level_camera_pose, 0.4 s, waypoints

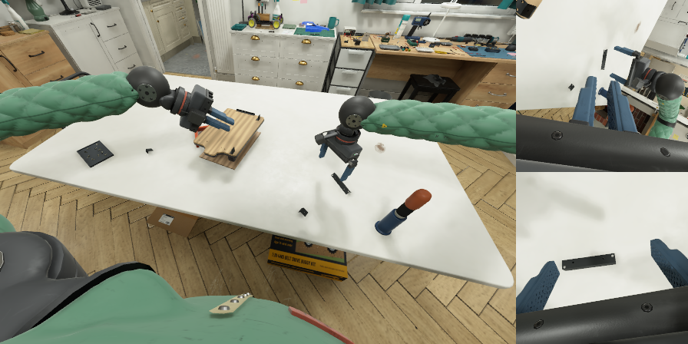R 264 488 445, 0 100 0, -40 0 92, 110. L -89 326 462, 79 59 15, 58 -81 11, 15. Camera 576, 0 76 65, 100 0 0
R566622361500600500460500592110 L478582366579559515558419511015

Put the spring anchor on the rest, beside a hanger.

R582624358500600500472500596110
